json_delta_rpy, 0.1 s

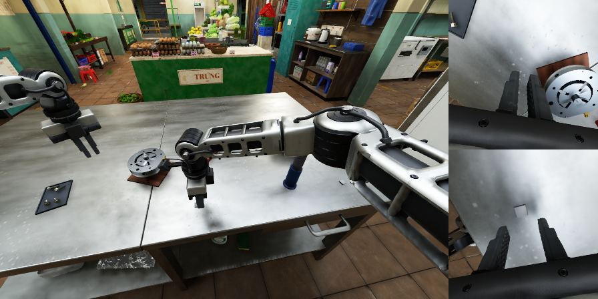R 414 74 41, -1 0 -100, 99 12 -1, 40. L 510 419 148, 0 0 -100, 69 -72 0, 13. Base. Head 0 40. Camera 125 0 480, 77 0 -64, 0 -100 0

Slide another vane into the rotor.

{"right": {"position": {"x": 0.8, "y": 0.9, "z": -1.1}}}
